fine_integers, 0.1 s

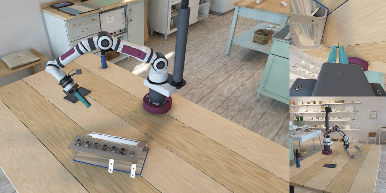R 367 -153 134, -25 62 -75, -67 -67 -32, 6. Camera 838 678 850, -59 -55 -59, -68 73 0
36710,-15315,13445,-23807,8399,6434,600

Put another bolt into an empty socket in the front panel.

39597,-10591,14205,-21527,10673,7168,338
